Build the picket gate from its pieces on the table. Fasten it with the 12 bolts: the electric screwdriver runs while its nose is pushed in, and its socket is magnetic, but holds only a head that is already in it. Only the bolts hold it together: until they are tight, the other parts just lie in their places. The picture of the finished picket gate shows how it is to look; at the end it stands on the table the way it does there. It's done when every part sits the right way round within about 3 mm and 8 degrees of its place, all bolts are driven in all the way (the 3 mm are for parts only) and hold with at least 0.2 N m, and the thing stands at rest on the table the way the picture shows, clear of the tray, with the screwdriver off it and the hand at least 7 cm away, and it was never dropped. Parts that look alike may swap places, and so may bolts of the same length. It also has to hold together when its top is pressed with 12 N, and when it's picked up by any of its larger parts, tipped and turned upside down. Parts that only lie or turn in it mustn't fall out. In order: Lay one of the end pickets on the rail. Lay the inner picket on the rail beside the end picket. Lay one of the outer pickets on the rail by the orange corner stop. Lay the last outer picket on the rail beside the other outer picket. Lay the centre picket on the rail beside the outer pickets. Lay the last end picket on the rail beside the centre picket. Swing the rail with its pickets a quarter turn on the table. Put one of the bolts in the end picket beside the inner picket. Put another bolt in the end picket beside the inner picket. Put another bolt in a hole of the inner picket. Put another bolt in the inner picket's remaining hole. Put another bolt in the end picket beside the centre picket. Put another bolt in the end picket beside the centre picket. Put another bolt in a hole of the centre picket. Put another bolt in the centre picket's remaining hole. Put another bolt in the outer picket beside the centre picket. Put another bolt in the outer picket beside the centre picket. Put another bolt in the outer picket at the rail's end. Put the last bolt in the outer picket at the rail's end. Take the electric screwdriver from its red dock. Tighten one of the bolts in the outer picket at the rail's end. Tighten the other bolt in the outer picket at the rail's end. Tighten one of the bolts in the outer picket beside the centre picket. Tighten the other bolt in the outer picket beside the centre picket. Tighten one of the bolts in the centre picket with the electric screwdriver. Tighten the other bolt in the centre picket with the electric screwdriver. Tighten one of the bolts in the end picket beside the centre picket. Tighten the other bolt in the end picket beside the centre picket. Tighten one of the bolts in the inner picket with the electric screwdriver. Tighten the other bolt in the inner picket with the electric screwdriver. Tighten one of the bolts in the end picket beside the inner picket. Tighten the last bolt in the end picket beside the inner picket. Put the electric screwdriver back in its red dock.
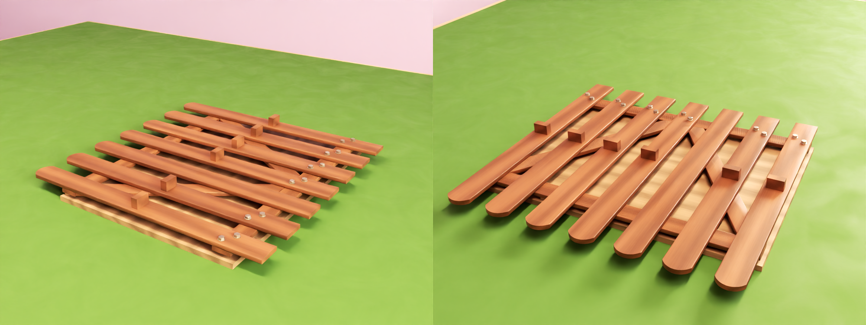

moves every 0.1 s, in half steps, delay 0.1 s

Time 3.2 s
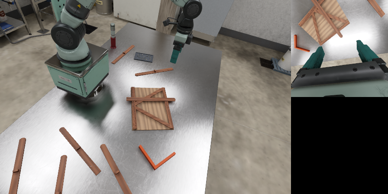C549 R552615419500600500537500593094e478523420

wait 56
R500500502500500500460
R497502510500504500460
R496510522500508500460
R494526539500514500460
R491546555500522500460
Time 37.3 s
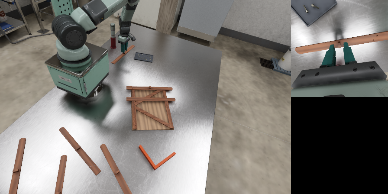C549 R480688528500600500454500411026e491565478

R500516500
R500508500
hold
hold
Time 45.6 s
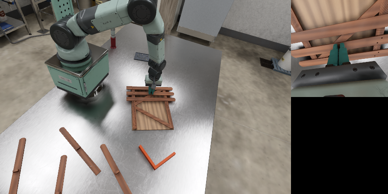C549 R532688422500600500400500491007e505555403

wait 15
R500506502
R500502502
R500500502502500500519
hold
hold
hold
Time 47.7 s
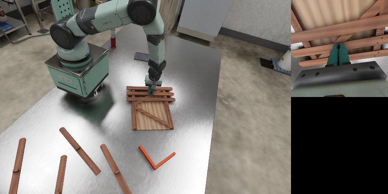C549 R532688422500600501400500491015e505555403

hold
hold
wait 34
R500496500
R500486500
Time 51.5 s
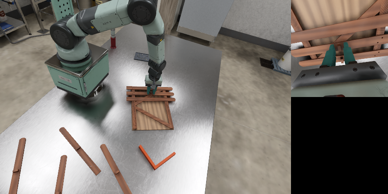C549 R532688422500600501400500491026e505555403

R498476496
R494470484498504500500
R488468465500508500500
R480470440500514500500
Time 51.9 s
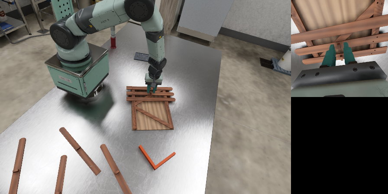C549 R531683420500600500400500493026e503551401

R470474419500520500500
R467476407500524500500
R466478401500526500500
R468482403500526500500
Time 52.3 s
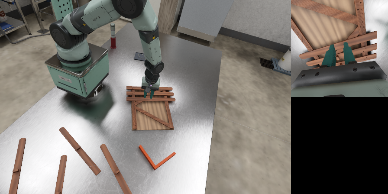C549 R525677402501600500400501508026e495545391

R468486403500526500500
R468488399500526500500
R468490397500524502500
R468492399500524502500
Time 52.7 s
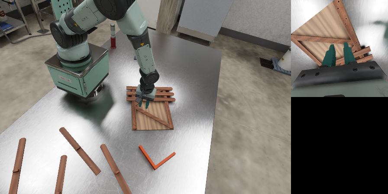C549 R518674381501600500404501527026e485542378

R466494401500526500500
R466494399498526500500
R468494399498526500500
R466494399500526500500
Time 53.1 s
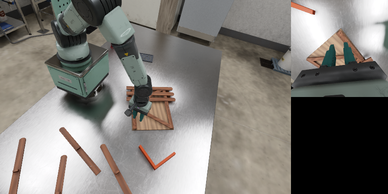C549 R512673360500600500410500544026e474543366

R466496401500526500500
R464498399500526500500
R464502399500526500500
R466502401500524500500
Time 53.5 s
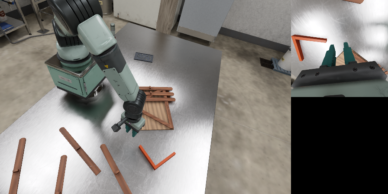C549 R504672339500600500420500560026e463545356

R468506399498526500500
R470508400498526500500
R470512404500524500500
R471514410500522500500
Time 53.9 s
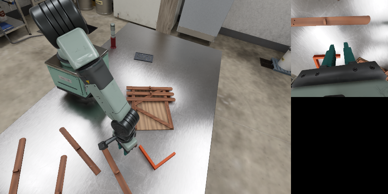C549 R497674318500600500433500574026e455551348

R477516426500518500500
R483520445498514500500
R488524465498508500500
R496524484
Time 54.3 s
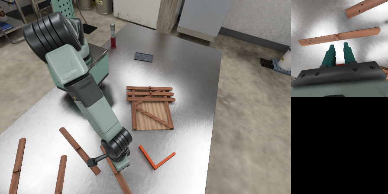C549 R493678304500600500442500581026e451559342

R500518496
hold
hold
R500500500500502500500
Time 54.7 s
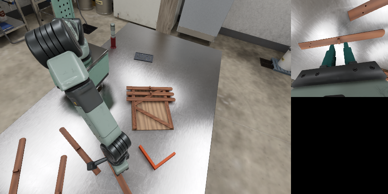C549 R493681303500600500442500582026e451563341

R500500500
hold
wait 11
R500502500
R500508500
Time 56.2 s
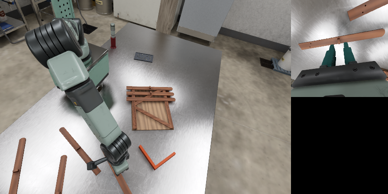C549 R493681303500600500443500582026e452563341

R500520498
R498534498
R498542498
R498540498
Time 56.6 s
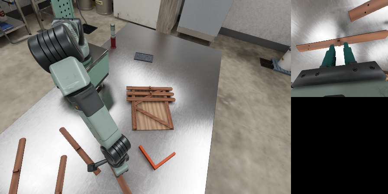C549 R492686302500600500443500582026e452565340

R500532500
R500520500
R500512500
hold
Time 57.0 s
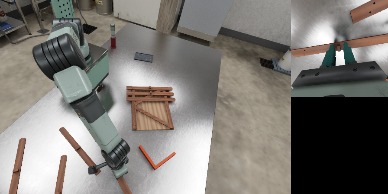C549 R492692302500600500443500582026e454570338

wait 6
R500500500500500500474
hold
hold
hold
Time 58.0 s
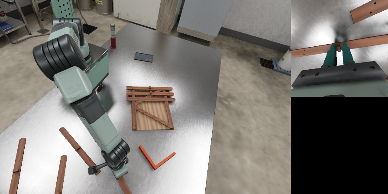C549 R492692302500600500443500582013e454571338

hold
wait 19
R500492500
R502480500
R502466502500502500500
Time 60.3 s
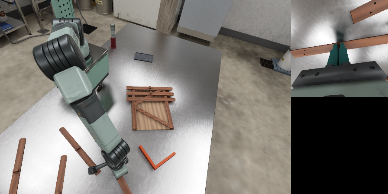C549 R492691302500600500443500582007e454570338

R505458506500506500500
R512462515500514500500
R520470524500524500500
R525478532500532500500
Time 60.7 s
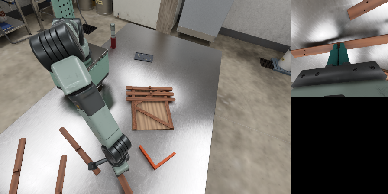C549 R494684304500600500447501585007e454564341

R526480538502536500500
R528484539502536500500
R528486537500538500500
R528490537500538500500
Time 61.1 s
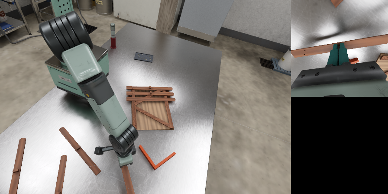C549 R499679311501600500469500595007e459558346

R530488537500538500500
R530490539500536500500
R530492539500536500500
R528494539500538500500
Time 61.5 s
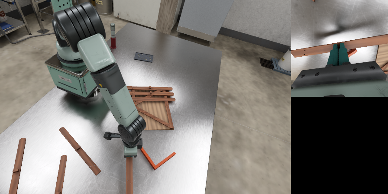C549 R505677319501600500497500600007e467554352

R526494538500538500500
R528494535500538500500
R528496537502538500500
R528496537500536500500
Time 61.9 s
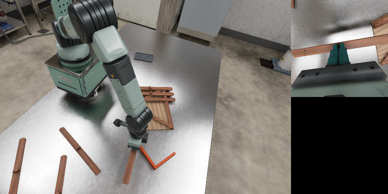C549 R511676327501600499524501597007e473552358

R528496537500536500500
R528496537500536500500
R528498539500538500500
R526498538500538500500
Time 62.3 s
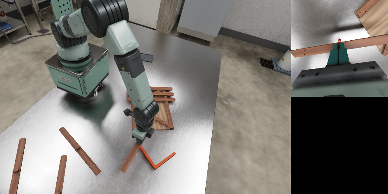C549 R517675335501600499549500587007e480550365

R526498538500538500500
R528500537500538500500
R528502537500536500500
R528504537502536500500
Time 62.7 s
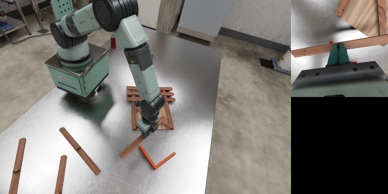C549 R522675343500600499572500570007e486549372

R526504540500538500500
R526504538500538500500
R528504537500536500500
R528506537500536500500
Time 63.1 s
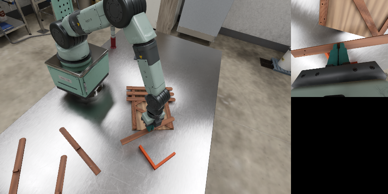C549 R528676351500600499588500548007e492550380

R526508538500536500500
R526512538500536500500
R523516534500532500500
R521524526500524500500
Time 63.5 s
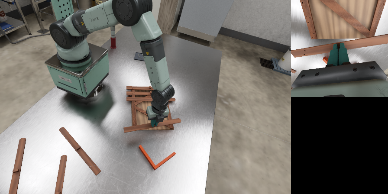C549 R534678359500600500597500523007e497551387

R514528515500516500500
R509528509500510500500
R504524504
R502514500
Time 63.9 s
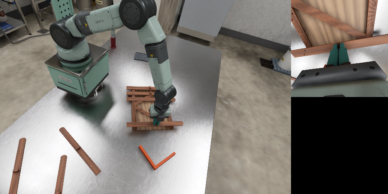C549 R537683363500600500600500509007e502556390

R500506500
hold
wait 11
R500502500
R498506502
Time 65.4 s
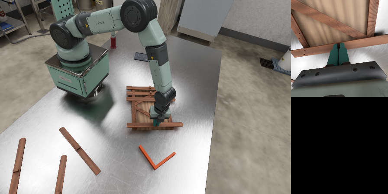C549 R537685363500600500600500509007e503557390

R498510502
R500512502
R500512500
R500514500
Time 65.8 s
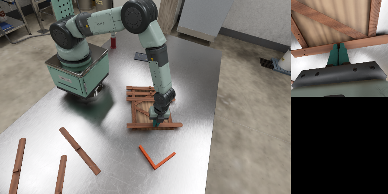C549 R537687363500600500600500509007e503559390

R500514500
R500512500
hold
R498510500
R498508500
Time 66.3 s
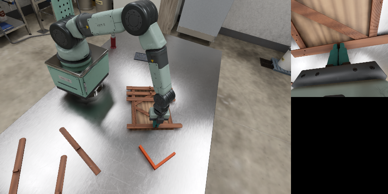C549 R537688363500600500600500509007e503560389

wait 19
R498504500
R498504500500500500519
hold
hold
R500500500
hold
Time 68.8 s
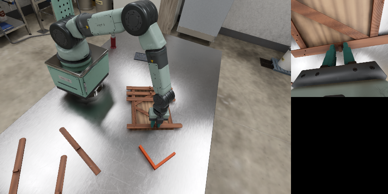C549 R537688363500600500600500509026e503560389

hold
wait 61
R500496500
R500488502
R496478500
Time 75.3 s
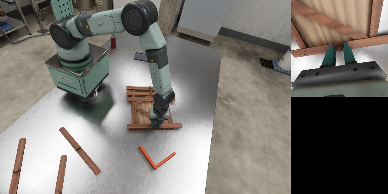C549 R537688363500600500600500509026e503560389

R488470497500502500500
R473466489500508500500
R448466479500514500500
R427468471500518500500
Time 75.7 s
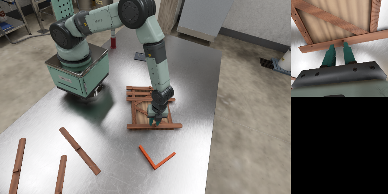C549 R533682362500600500600500505026e501554390

R412472464500522500500
R408478463500524500500
R408484463500524500500
R406486463500524502500
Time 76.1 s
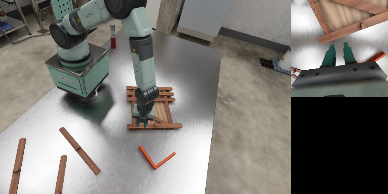C549 R514676355500600500599499489026e491546384

R406490463500524502500
R404490463500526500500
R406494465500524500500
R408494463500524500500
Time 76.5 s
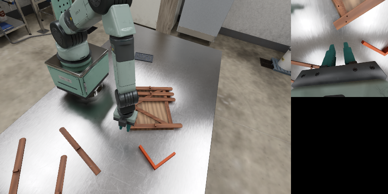C549 R495674347500600499596499471026e481540376

R406496463500526500500
R408498463500524500500
R404500461500524502500
R404502463500524502500
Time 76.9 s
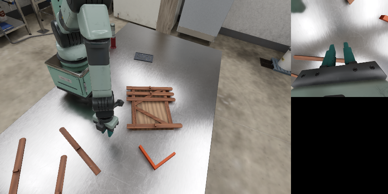C549 R475673339501600500589499455026e468538367

R400504462500526500500
R404508463500524500500
R414512468500522500500
R425518471500518500500
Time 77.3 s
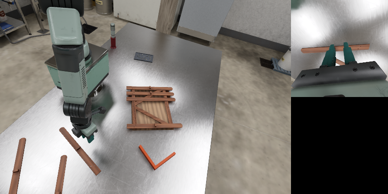C549 R455674331500600500580500440026e455538359

R448522479500512500500
R469526487500508502500
R485524493
R496516496
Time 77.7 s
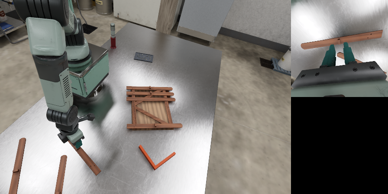C549 R445679327500600500574500433026e447542352

R500508498
hold
hold
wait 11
R500504500
